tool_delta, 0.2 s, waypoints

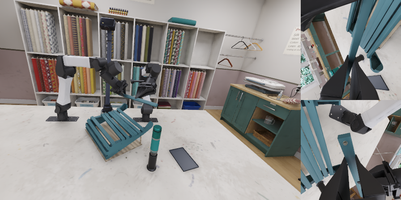R -141 309 820, 64 71 29, 43 -65 62, 18. L -51 302 766, -30 63 -72, 46 75 47, 10. Camera 556, 4 37 93, 99 -11 0

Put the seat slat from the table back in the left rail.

R501499501501500501490 L500499500501500500534
